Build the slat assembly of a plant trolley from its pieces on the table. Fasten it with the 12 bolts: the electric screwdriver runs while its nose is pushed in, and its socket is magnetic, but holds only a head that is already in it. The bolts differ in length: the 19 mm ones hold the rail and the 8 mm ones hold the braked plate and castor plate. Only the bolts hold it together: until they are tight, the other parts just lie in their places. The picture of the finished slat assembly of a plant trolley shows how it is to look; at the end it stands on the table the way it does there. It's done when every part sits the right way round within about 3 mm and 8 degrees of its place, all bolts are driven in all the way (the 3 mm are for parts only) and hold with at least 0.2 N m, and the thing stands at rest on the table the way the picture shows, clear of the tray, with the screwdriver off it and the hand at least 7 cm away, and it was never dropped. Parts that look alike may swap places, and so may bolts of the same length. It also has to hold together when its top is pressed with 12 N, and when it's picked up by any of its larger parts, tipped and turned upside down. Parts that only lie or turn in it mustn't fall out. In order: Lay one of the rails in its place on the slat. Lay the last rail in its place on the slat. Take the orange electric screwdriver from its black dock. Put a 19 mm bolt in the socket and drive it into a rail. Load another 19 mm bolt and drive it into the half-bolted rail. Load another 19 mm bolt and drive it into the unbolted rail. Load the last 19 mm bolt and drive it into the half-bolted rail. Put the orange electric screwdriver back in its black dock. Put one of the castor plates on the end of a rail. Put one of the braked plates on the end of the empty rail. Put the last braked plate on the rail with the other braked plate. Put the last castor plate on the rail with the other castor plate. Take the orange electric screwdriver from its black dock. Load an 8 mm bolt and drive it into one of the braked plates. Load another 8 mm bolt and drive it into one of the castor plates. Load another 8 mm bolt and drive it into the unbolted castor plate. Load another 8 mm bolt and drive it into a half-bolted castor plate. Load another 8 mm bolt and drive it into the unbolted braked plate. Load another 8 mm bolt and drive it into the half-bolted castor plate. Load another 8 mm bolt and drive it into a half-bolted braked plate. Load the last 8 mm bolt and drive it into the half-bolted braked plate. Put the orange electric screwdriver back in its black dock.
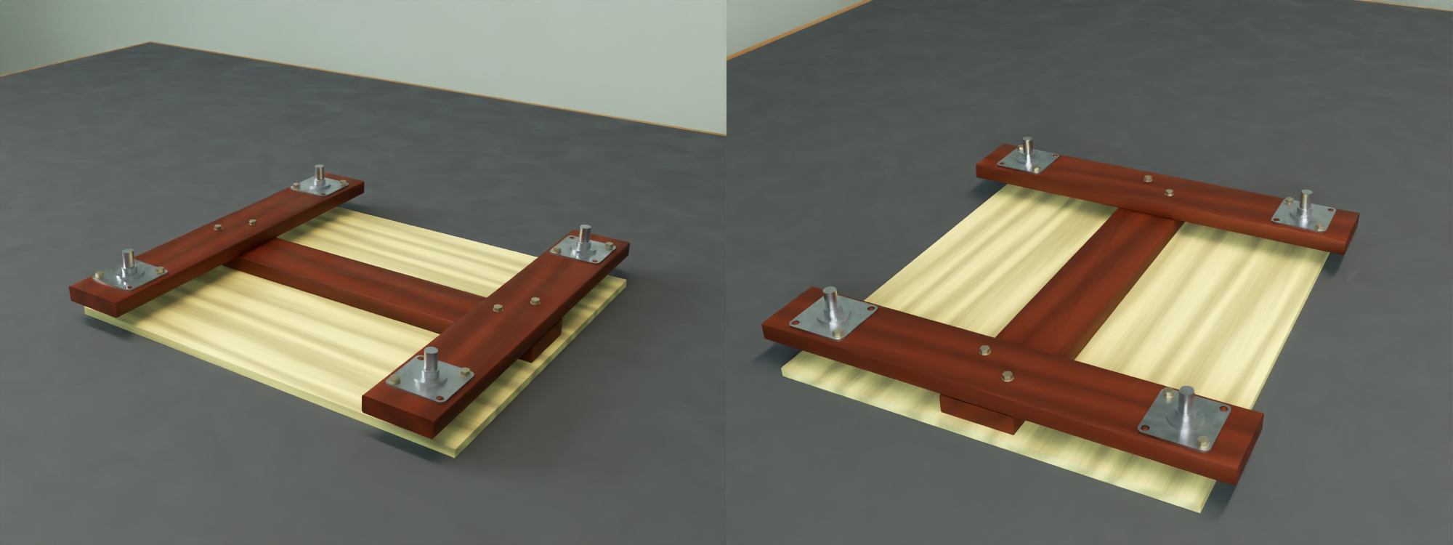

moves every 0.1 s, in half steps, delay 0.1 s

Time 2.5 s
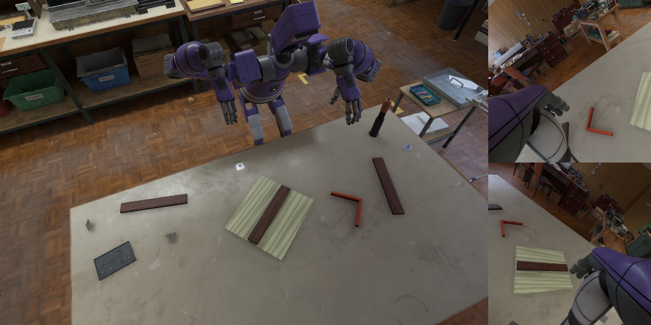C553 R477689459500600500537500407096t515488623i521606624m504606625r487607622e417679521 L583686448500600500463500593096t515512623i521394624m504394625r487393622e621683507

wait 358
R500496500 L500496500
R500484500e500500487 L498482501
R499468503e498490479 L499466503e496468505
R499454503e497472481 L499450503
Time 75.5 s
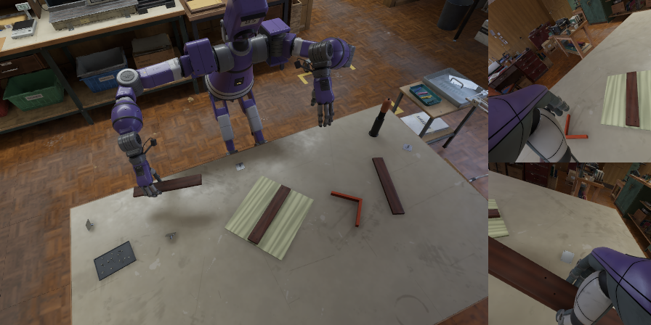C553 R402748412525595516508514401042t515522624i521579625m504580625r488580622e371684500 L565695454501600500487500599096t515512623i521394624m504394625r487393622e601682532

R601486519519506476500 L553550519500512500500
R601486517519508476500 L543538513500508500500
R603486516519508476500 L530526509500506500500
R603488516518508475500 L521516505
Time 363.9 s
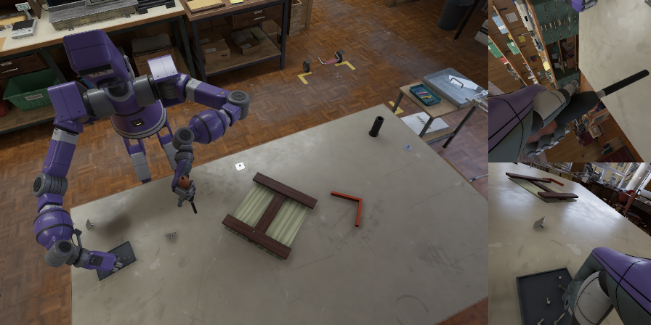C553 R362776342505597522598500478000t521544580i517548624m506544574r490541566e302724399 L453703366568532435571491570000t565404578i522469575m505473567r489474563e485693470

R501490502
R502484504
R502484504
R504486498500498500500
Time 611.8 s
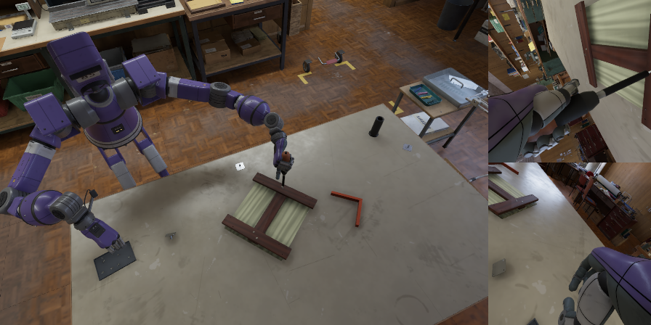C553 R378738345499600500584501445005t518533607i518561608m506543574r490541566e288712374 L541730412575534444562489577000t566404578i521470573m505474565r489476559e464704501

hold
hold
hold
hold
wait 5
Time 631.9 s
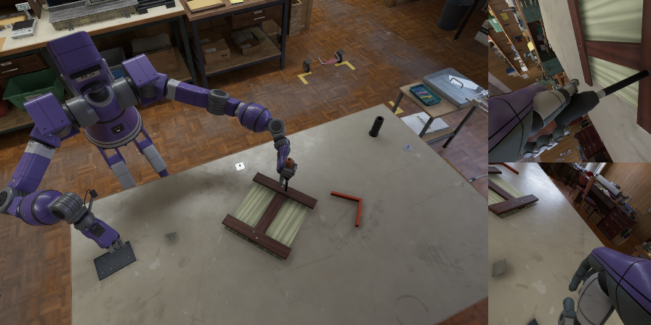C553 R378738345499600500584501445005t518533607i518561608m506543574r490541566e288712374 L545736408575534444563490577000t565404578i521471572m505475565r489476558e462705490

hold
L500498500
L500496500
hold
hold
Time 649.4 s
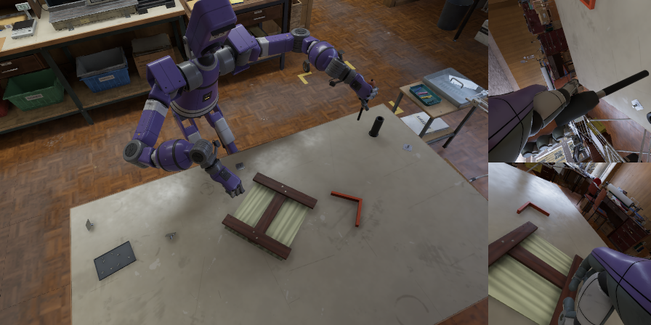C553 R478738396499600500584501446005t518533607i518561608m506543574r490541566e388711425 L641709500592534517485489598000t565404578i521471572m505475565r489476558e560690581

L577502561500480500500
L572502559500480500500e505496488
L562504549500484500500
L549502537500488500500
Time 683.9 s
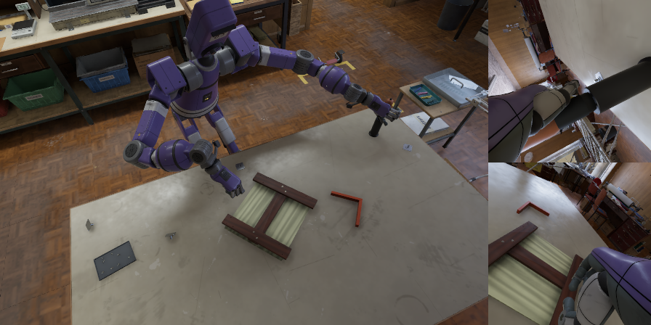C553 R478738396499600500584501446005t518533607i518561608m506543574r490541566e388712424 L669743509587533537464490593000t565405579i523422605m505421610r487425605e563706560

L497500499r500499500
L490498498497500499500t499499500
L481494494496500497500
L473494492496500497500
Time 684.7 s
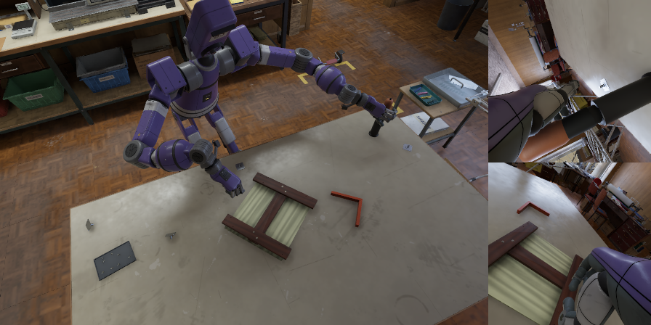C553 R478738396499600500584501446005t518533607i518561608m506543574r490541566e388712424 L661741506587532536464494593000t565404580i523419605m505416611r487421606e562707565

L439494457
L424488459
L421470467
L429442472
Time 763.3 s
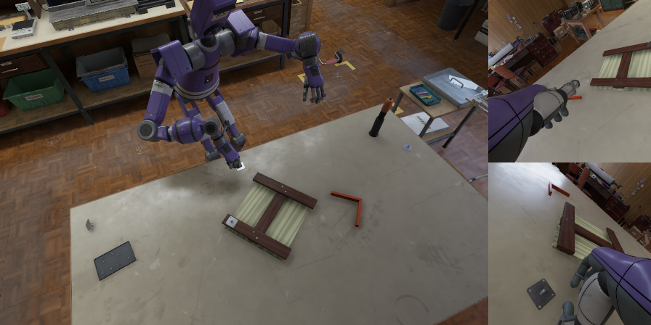C553 R475771453499600500566500425014t517527606i517568608m506543574r490540566e383731474 L563707495500600501470499596000t565404580i523419605m505416611r487421606e563701579

R517510511500512500500t500503499i500497499m500500498r500500499
R521512514500516500500t500504499i500496499m500500497r500500497
R522514516500516500500t500504499i500496499m500500497
R519514515500514500500m500500497r500500497e530518505
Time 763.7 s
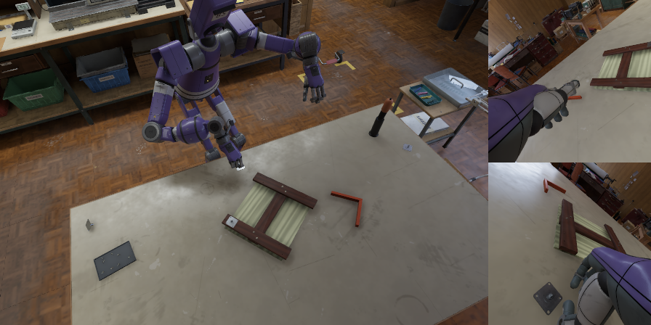C553 R478772456500600500559500420010t517529605i518565607m506543572r490540565e388735476 L563707495500600501470499595000t565404580i523419605m505416611r487421606e563701579

R515516510500512500500t500498501i500501501m500500502r500500503
R509516504498508501500m500500502
R505518502r500500503
R501518502i500501500m500500502
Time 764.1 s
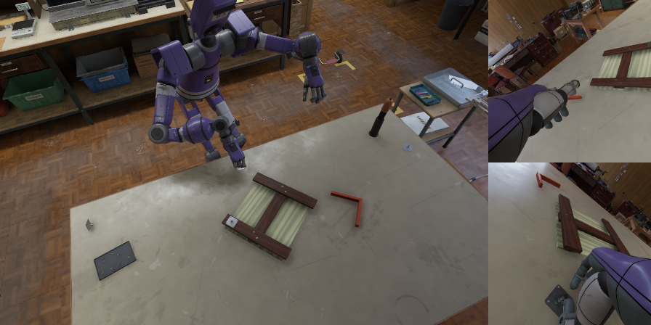C553 R482776458499600500552500415009t517530606i518565607m506543572r490540565e393738477 L563707495500600501470499596000t565404580i523419605m505416611r487421606e563701579

R500516500
R500514500
R500512500m500501501
R500510500
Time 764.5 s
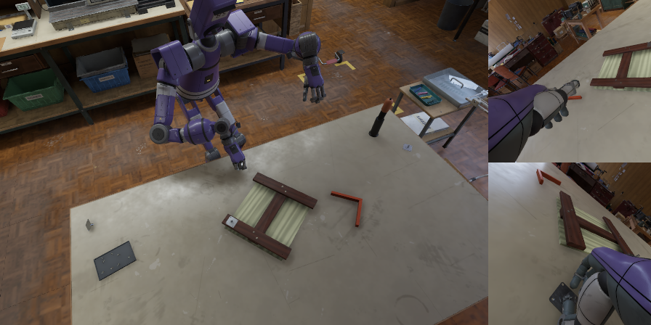C553 R482779458499600499552500415011t517529606i518566608m506543574r490540566e393739478 L563707495500600501470499596000t565404580i523419605m505416611r487421606e563701579

hold
hold
Rt500501500i500499500
Rt500505500i500495500
hold
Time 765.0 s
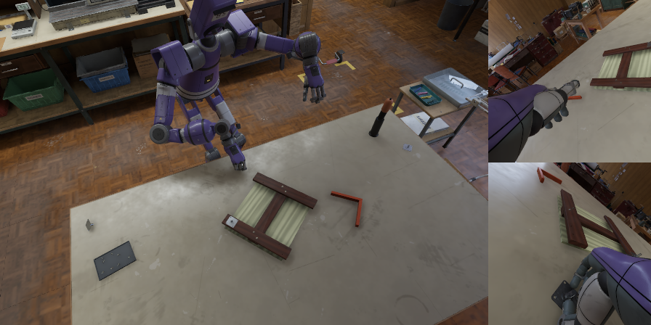C553 R482780458499600499552500415011t517529606i518566608m506544575r490540566e393740479 L563707495500600501470499596000t565404580i523419605m505416611r487421606e563701579

Rt500501500i500499500m500500499
Rt501502499i501498499m500500497r500500498
Rt501503498i501497498r500500497
Rm500500497r500500497
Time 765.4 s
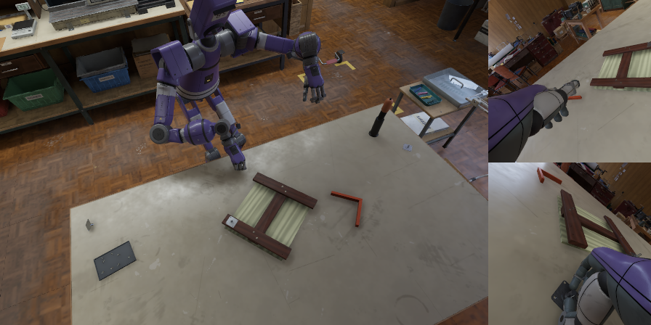C553 R482780458499600499552500415006t517532606i518562608m506544573r490540566e393740479 L563707495500600501470499596000t565404580i523419605m505416611r487421606e563701579

Rt500503499i500497499m500500497r500500497
Rm500500497r500500497
Rm500500497r500500497
Rt500502500i500499500m500500497r500500497
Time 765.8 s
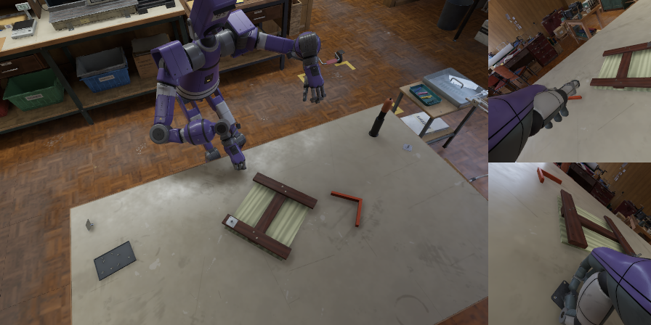C553 R482780458499600499552500415000t518536604i519558606m506544569r490541562e393740479 L563707495500600501470499596000t565404580i523419605m505416611r487421606e563701579

Ri500498500m500500497r500501497
Rt500503500i500497500m500500497
Rm500500497r500501498
Rr500501498
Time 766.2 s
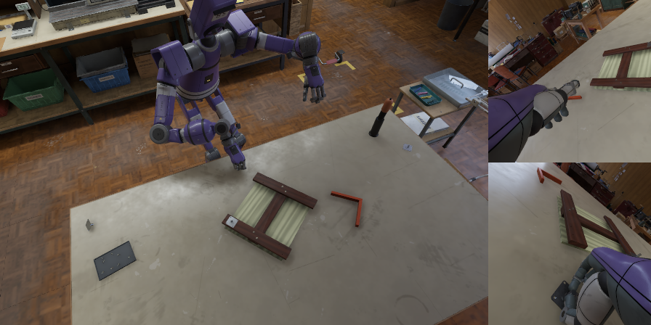C553 R482780458499600499552500415000t518536605i519558606m506544566r490541558e393740479 L563707495500600501470499596000t565404580i523419605m505416611r487421606e563701579

Rt500504499i500497499m500501498
Rr500501499
hold
hold
Ri501496498
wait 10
R500496500
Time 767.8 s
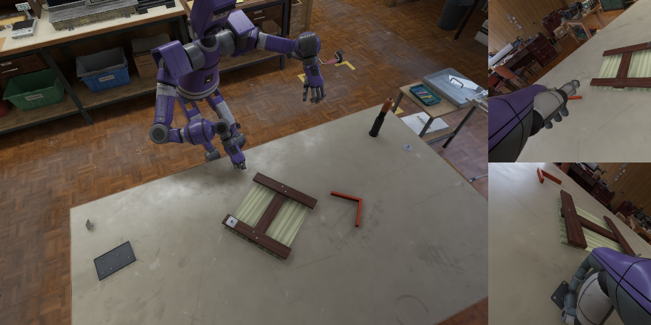C553 R482780458499600499552500415000t518537606i519558607m506545563r490543556e393740478 L563707495500600501470499596000t565404580i523419605m505416611r487421606e563701579

R500486500
R502470499
R504458498t501504498
R506440495500498500500
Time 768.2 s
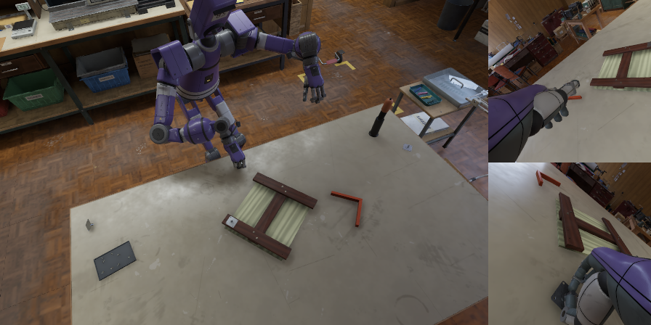C553 R482776458499600499552500415000t518537606i519558607m506545563r490543556e394739478 L563707495500600501470499596000t565404580i523419605m505416611r487421606e563701579

R508424489500496500500e515472472
R516428476500486500500
R530446459500474500500
R538470448500466500500
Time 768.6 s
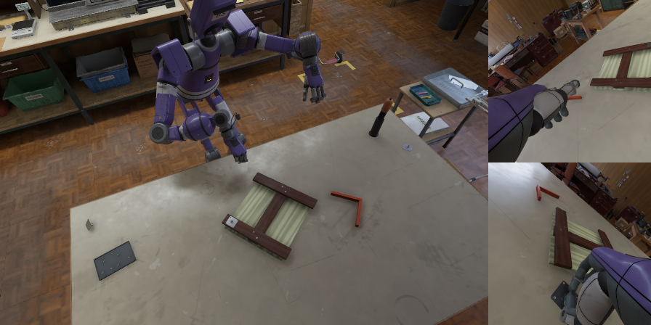C553 R484763455500600499556499417000t518537606i519558607m506545563r490543556e396734473 L563707495500600501470500596000t565404580i523419605m505416611r487421606e563701579

R541486445497462499500
R540496443497462499500
R544500441499460498500
R545500440499462498500
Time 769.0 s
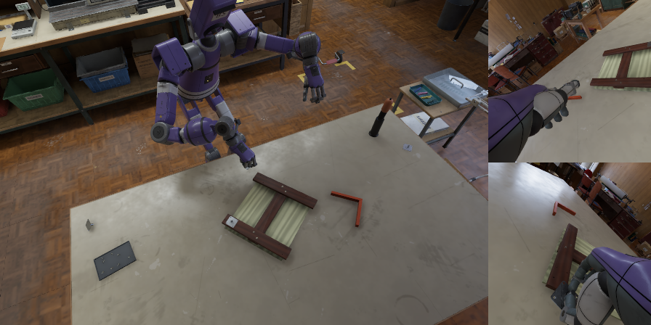C553 R493759442499600498578499438000t518537606i519558607m506545563r490543556e401728468 L563707495500600501470499596000t565404580i523419605m505416611r487421606e563701579

R544500443496464497500
R542506446496466497500
R536518452499472498500
R526530464499480498500i500496499
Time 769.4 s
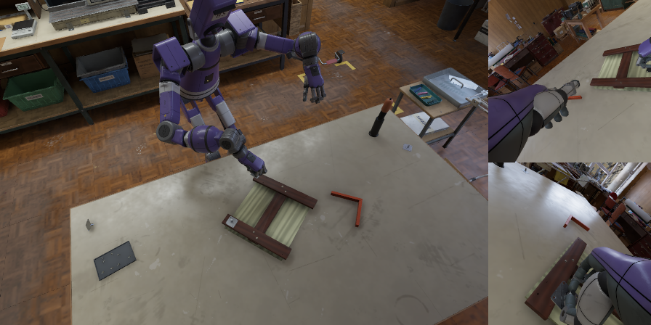C553 R503760430501600497592498460000t518537606i519558607m506545563r490543556e409724465 L563707495500600501470499595000t565404580i523419605m505416611r487421606e563701579

R516538476499488498500
R507534487
R503524496
R499512498i501496498
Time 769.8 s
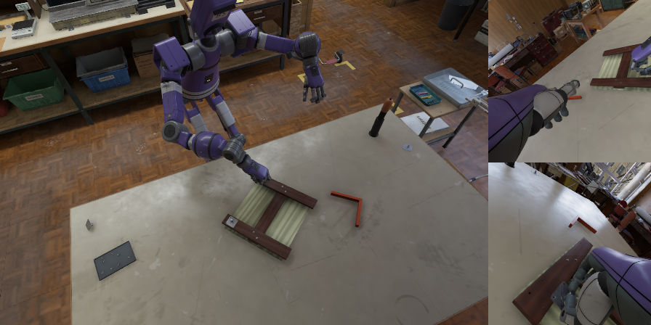C553 R506766425501600497595498468000t518537606i518557608m506545563r490543556e415724465 L563707495500600501470499596000t565404580i523419605m505416611r487421606e563701579

Rt500505498
R500500500
hold
hold
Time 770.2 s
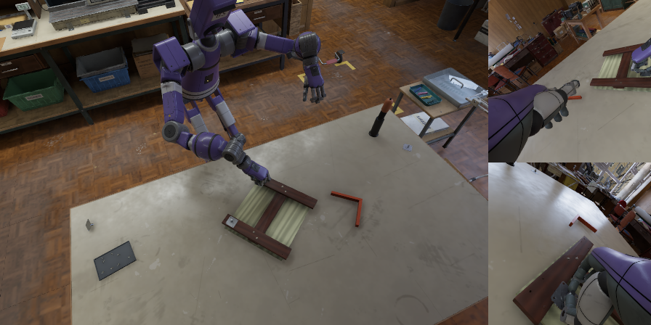C553 R506767425501600497594498467000t518537606i519557608m506545563r490543556e415725465 L563707495500600501470499596000t565404580i523419605m505416611r487421606e563701579

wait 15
Rt501504498
hold
hold
hold
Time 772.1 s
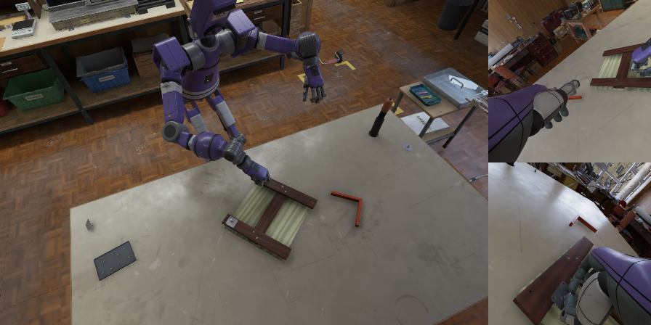C553 R506767425501600497594498467000t518537606i519557608m506545563r490543556e415725465 L563707495500600501470499596000t565404580i523419605m505416611r487421606e563701579

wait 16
R502502504
R504502512
R507504521500502500500
R507506530
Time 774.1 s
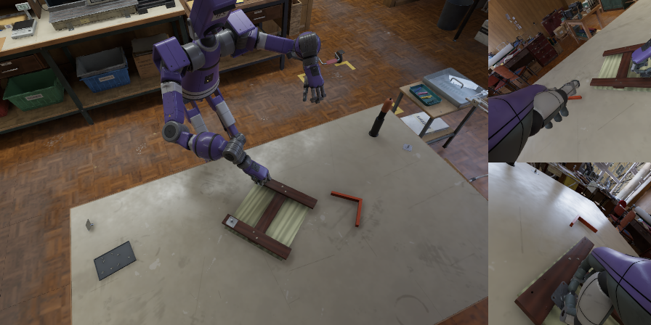C553 R506768427501600497594498467000t518537606i519557608m506545563r490543556e415725466 L563707495500600501470499596000t565404580i523419605m505416611r487421606e563701579

R509508529500502500500
R509510522
R507512514
R504510507
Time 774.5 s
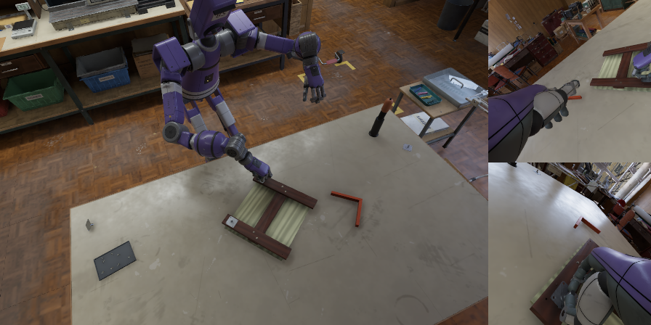C553 R507769432501600497594498466000t518537606i519557608m506545563r490543556e415728467 L563707495500600501470499596000t565404580i523419605m505416611r487421606e563701579

R501506502
R500506500
hold
R501504497
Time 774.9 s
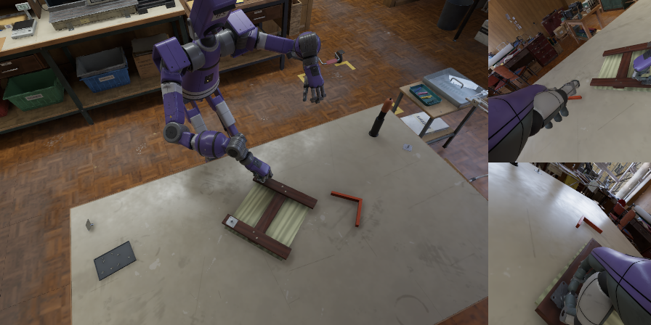C553 R508771433501600497594498466000t518537606i519557608m506545563r490543556e415728467 L563707495500600501470499596000t565404580i523419605m505416611r487421606e563701579

R502502499500498500500
R501500502500494500500e500492496
R499500503500494500500
hold
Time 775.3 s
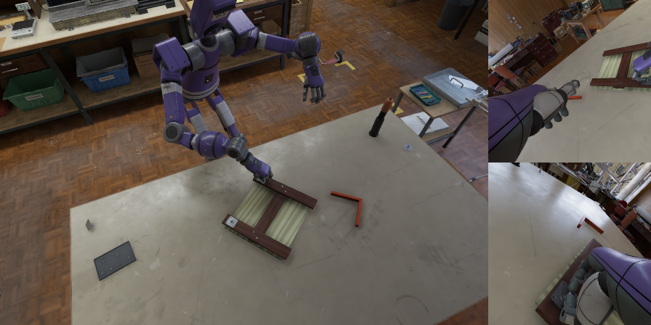C553 R509772433501600497595498468000t518537606i519557608m506545563r490543556e415728467 L563707495500600501470499596000t565404580i523419605m505416611r487421606e563701579

R498502501500502500500
R497502499500506500500
R496500497500510500500
R499500498500510500500
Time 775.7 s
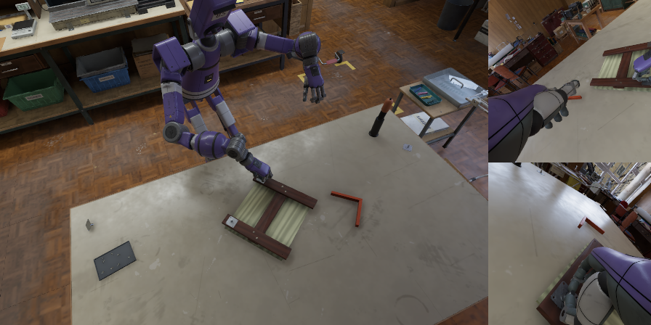C553 R508772433501600497594498467000t518537606i519557608m506545563r490543556e415728467 L563707495500600501470499596000t565404580i523419605m505416611r487421606e563701579

R502502499500508500500
R503502501
R503504501500498500500
R502504504500492500500
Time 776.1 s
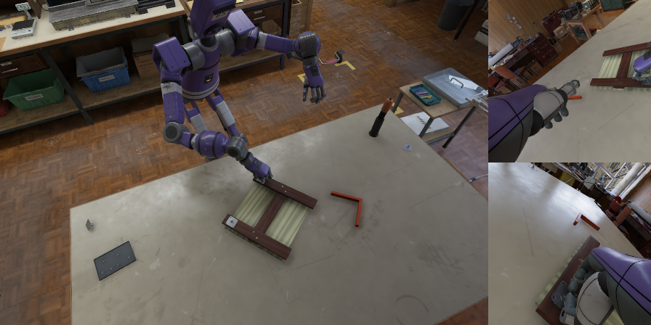C553 R508772433501600497592497462000t518537606i519557608m506545563r490543556e415728468 L563707495500600501470499596000t565404580i523419605m505416611r487421606e563701579

R500504504500490500500
R499504503500490500500t501505498
R499502498500492500500
hold
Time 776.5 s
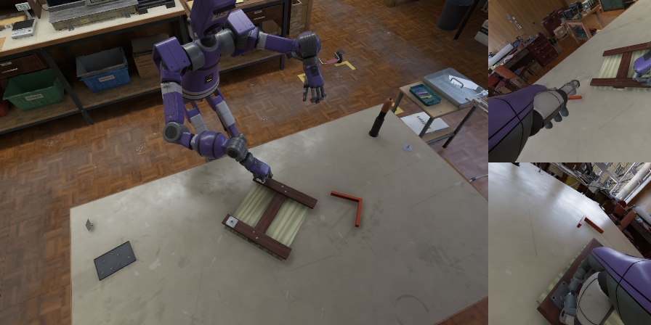C553 R508772433502600497595497468000t518537606i519557607m506545563r490543556e415728467 L563707495500600501470499596000t565404580i523419605m505416611r487421606e563701579

R499504498500502500500
R500504500500508500500
hold
hold
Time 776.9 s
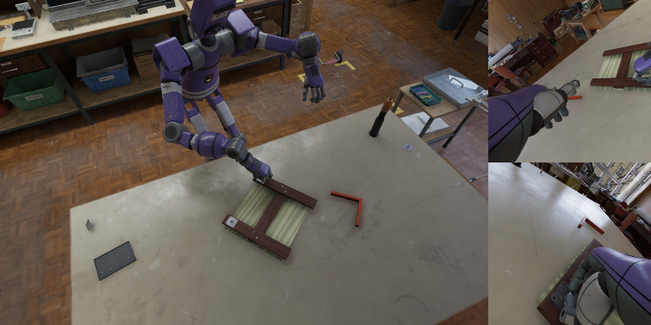C553 R508772433502600497594497467000t518537606i519557607m506545563r490543556e415728467 L563707496500600501470499596000t565404580i523419605m505416611r487421606e563701579

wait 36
Rt501503499i500498499
Rt500501500i500499500
Rt500499500i500501500
Rt500498500i500502500
Rt500497500i500503500
Rt500497501i500503500
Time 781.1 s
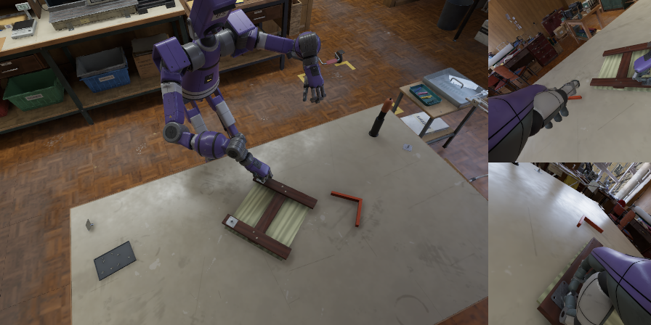C553 R508773433502600497594497466001t518536606i519558607m506545563r490543556e415728467 L563707495500600501470499596000t565404580i523419605m505416611r487421606e563701579

R502500499t500496500i500504500m500500501r500500501
Ri499503500m500499505r500499505
Rm500500506r500497506
Rm500500506r500498507
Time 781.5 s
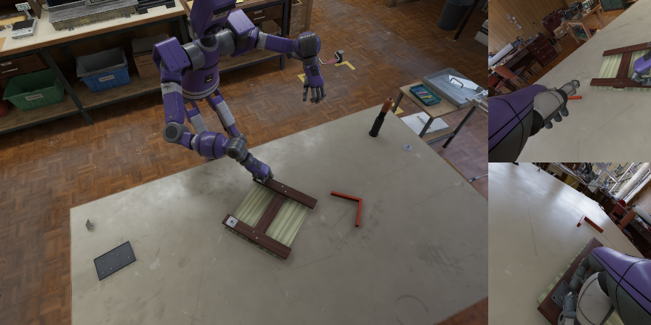C553 R508773433502600497594497466007t518532606i518563607m506544564r490542557e415728468 L563707495500600501470499596000t565404580i523419605m505416611r487421606e563701579

R500496500m500500506r500499505
R500492500m500499505r500500504
R499484498
R499476498m500500502
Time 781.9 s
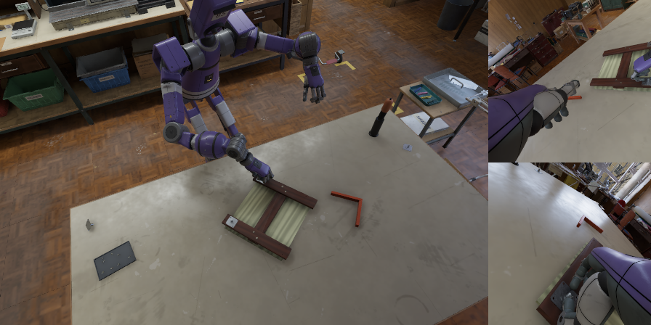C553 R508772433502600497594497466008t518531606i518563608m506544572r490540565e415728467 L563707495500600501470499596000t565404580i523419605m505416611r487421606e563701579

R497472495501502502500t500498500i500501500
R493474483
R490478472504500503500i500502500
R488484468i500501500
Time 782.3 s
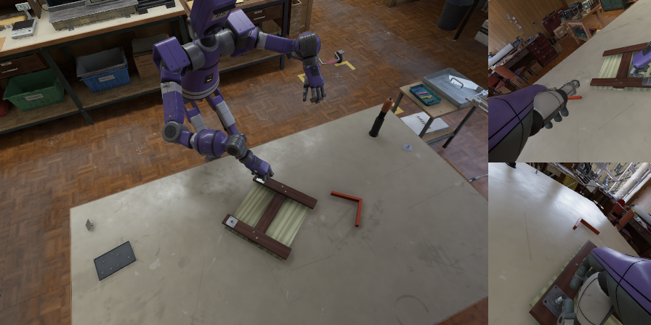C553 R508767431501600497594498465009t518530606i518564608m506544574r490540566e415726466 L563707495500600501470499596000t565404580i523419605m505416611r487421606e563701579

R490488472503500501500t500499500
R492494481501500502500
R495496487501500502500
hold
